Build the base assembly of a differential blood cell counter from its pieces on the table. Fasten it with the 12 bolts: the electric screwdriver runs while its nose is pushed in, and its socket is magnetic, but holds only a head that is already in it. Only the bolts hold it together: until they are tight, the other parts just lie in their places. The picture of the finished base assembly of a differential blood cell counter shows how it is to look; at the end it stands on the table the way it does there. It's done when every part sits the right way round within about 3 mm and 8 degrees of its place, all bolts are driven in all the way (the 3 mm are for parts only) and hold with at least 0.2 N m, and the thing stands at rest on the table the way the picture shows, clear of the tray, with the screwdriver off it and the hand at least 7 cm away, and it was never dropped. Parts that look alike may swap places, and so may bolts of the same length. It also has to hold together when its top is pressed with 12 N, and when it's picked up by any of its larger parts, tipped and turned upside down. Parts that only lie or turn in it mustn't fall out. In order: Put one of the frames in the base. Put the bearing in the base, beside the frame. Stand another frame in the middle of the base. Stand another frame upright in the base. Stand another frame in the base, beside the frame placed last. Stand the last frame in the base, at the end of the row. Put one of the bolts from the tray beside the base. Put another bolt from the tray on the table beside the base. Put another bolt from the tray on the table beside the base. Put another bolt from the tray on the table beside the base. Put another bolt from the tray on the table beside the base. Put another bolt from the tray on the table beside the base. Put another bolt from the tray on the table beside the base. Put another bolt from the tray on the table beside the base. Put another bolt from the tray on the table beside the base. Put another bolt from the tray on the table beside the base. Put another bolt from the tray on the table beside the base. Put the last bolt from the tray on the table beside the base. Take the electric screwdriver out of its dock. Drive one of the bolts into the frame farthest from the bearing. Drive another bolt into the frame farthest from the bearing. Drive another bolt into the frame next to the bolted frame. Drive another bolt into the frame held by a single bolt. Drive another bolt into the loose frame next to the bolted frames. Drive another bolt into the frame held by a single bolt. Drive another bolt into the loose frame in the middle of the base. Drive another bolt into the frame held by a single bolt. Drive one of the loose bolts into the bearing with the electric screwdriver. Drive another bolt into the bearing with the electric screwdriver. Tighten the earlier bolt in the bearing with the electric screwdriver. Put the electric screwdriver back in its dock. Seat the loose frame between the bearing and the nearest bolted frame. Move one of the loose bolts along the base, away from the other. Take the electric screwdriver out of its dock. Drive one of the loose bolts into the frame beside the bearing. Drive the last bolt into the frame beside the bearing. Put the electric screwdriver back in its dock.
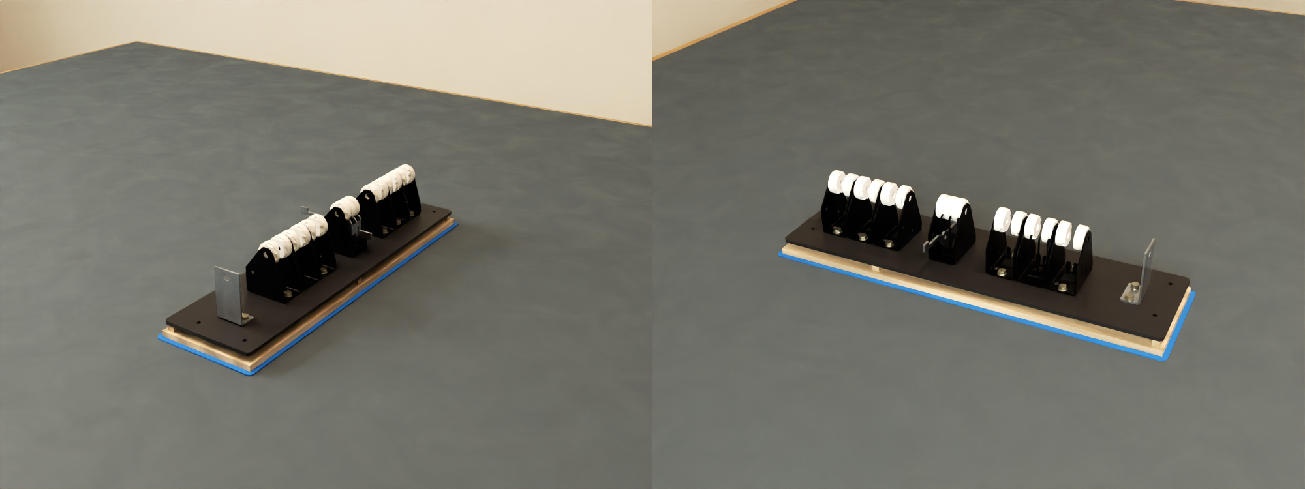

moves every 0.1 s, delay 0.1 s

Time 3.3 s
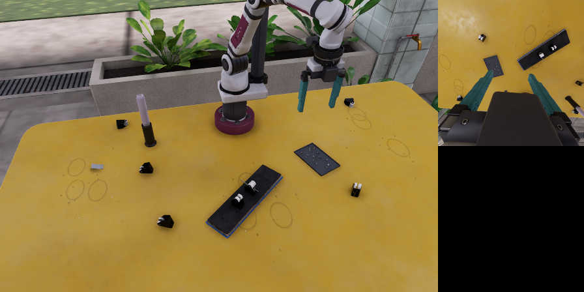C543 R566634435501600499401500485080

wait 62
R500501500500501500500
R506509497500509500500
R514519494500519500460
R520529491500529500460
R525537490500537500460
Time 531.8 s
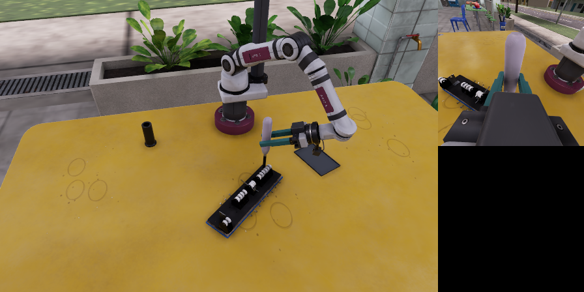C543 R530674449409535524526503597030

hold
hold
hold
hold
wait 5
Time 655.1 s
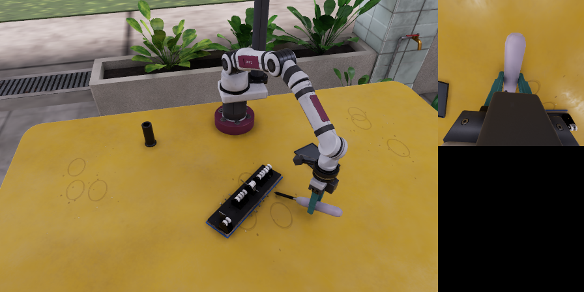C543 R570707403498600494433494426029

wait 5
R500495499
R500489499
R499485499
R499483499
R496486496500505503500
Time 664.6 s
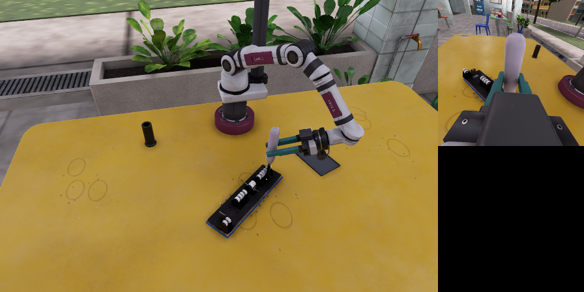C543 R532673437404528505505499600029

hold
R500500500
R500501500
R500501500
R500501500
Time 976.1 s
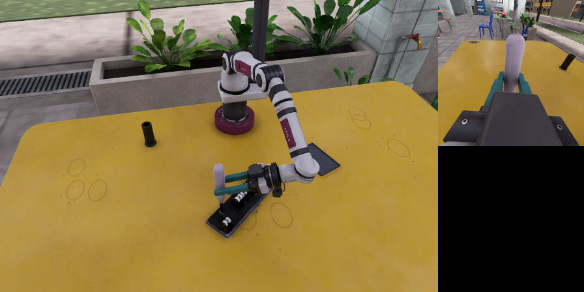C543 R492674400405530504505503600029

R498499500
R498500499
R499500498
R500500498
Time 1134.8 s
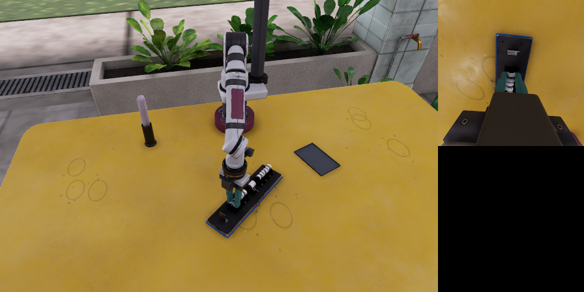C543 R508704407498600501424498565018

hold
R501498500
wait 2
R500501501
R500502501
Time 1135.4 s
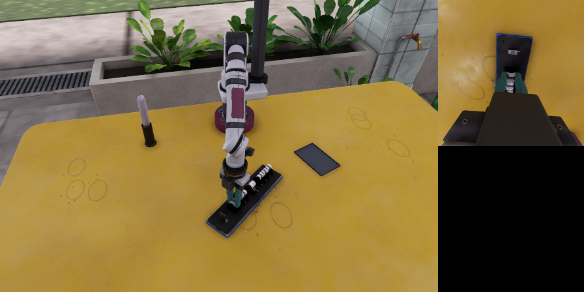C543 R508704407498600501424498565018

hold
R500501499
R500501499
R500501500
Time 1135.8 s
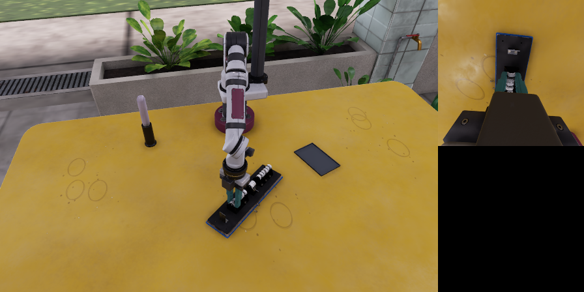C543 R508704407498600501424498565018

hold
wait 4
R500501500500500500515
R500501500500500500511
hold
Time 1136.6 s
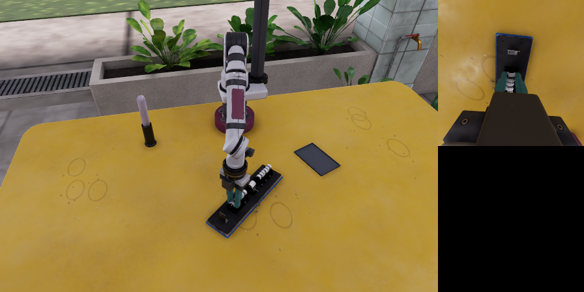C543 R508705407498600501424498565023

hold
R500499500
R501494500
R501489500
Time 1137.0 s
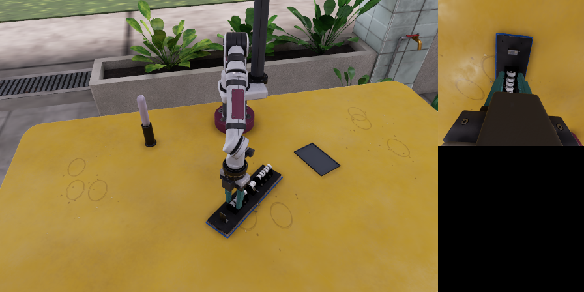C543 R508704407498600501424498565029

R501487500
R500487500
R500492500
hold
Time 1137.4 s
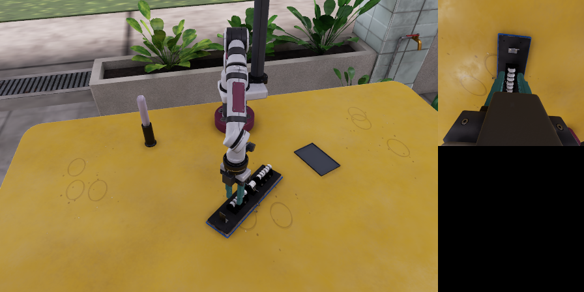C543 R508699407498600500424498565029

hold
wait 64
R500500500500501500500
R504497501500509500500
R509494502500519500500
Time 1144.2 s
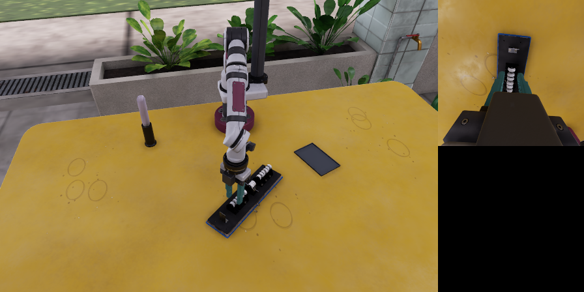C543 R508699407498600501424498566029

R514495503499529500500
R518499504499537500496
R519503505499540500500
R520507505499541499500
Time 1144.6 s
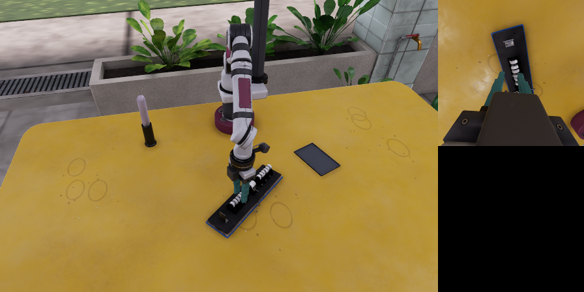C543 R515698408498600501465498594026

R519508505500541499500
R519509505500541499500
R518513506499541499500
R518516506499539500500
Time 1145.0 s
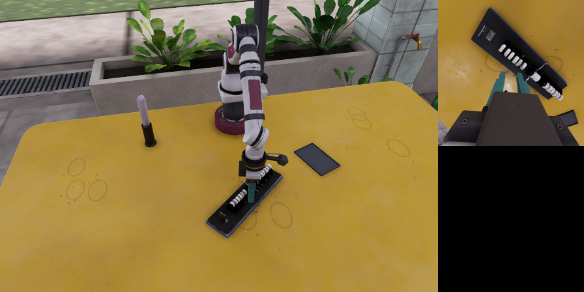C543 R523701411499600501526499597025

R515517505500532500500
R511515504500523499500
R506510503500513499500
hold
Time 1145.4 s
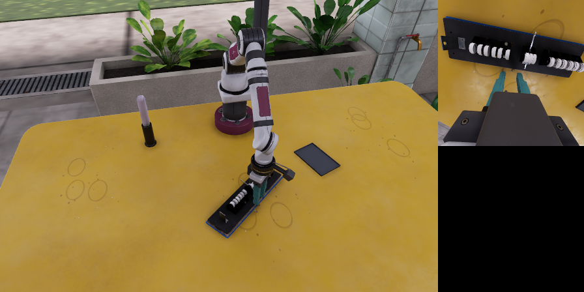C543 R528708413499600502562499578025

R500500500500501500500
hold
hold
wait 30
R500502500500500500494
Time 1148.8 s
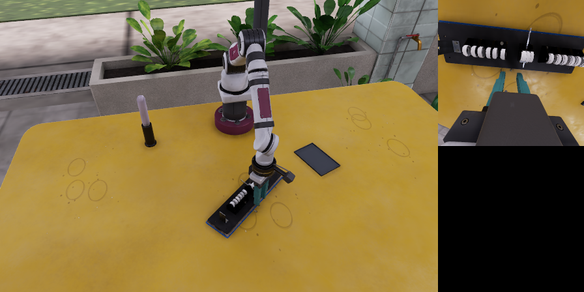C543 R529709413500600502565499576025

R501509499
R501512498
R500507498499500500504
R500501499
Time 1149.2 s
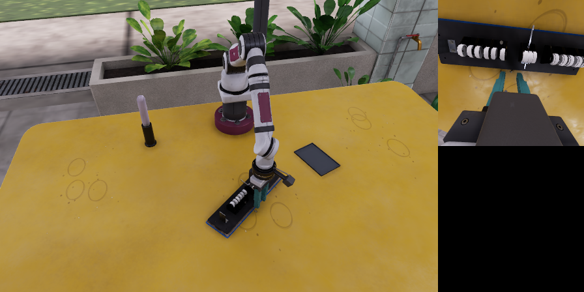C543 R529712413499600502565499576025

hold
hold
hold
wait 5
R500503500
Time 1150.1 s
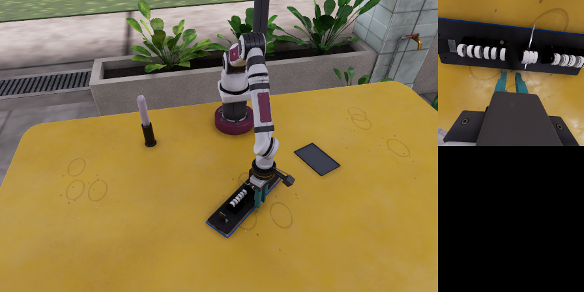C543 R529712413500600501565499576019

R500508501
R500509501
R500507501
R499504500
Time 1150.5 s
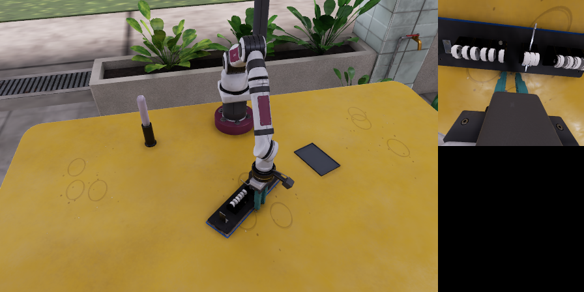C543 R529715413500600501565499576019

R499503500
R500502500
R500501501
hold
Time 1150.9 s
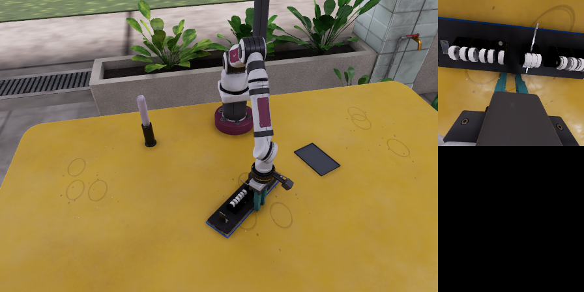C543 R529716413500600501565499576019

R500500500
hold
hold
hold
hold
R500501500
R500502500
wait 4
R500501500501500500496
hold
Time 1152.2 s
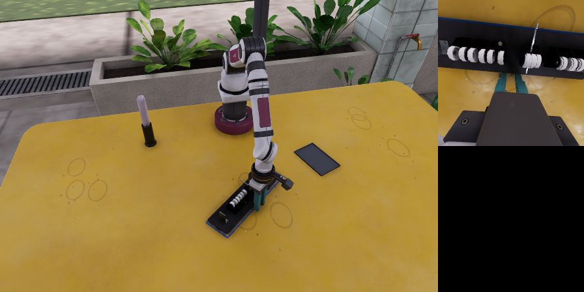C543 R529716413499600501565499576019

hold
R500501500500500499496
hold
R501501501500500500497
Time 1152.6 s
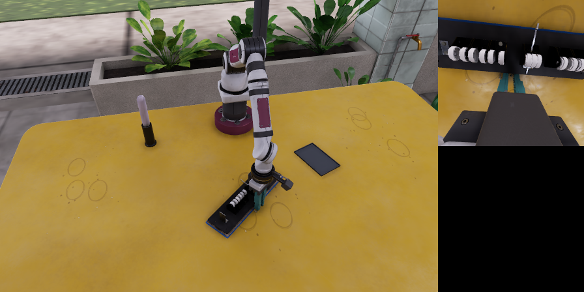C543 R529716413500600502566499576011

hold
R500501500500500500497
R500501500
hold
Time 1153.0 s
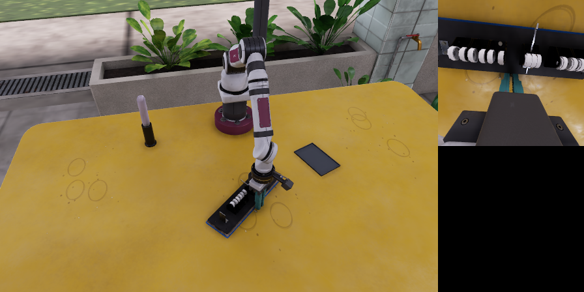C543 R529716413500600501566499575006

R500501500500500500506
hold
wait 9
R500500500
R501497500
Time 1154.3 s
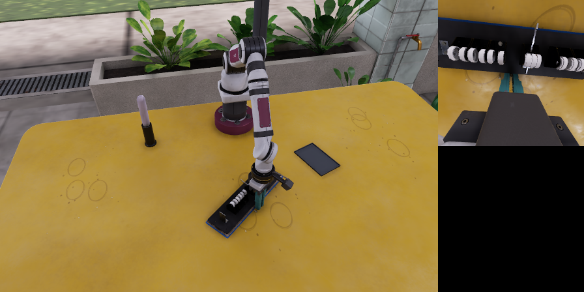C543 R529716413499600501566500575006

R501494500
hold
R500498500
hold
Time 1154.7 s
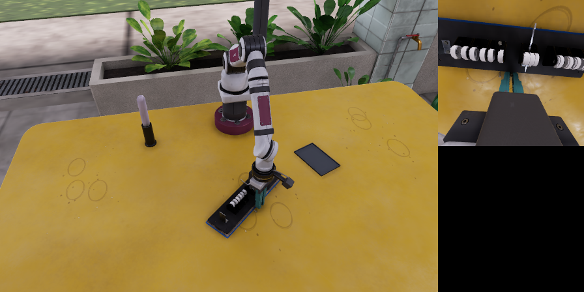C543 R529715413500600501566499575006

hold
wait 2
R500496500
R502492500500499500500
R511491503501495500500
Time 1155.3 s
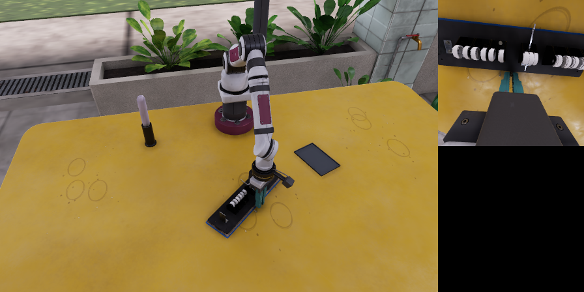C543 R529713413500600501565500576006

R522491507501490500500
R534495515500485500500
R543499523500481499500
R547501528501479499500
